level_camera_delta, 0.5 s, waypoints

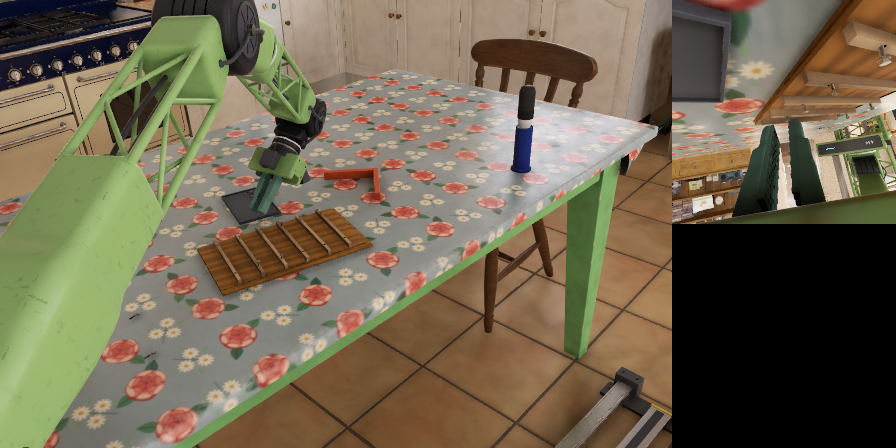R -211 587 1085, -42 63 -65, 85 4 -52, 12. Base. Camera 633, -4 50 87, 100 7 0

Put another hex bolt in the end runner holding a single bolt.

R527505581493570504500 B500500500
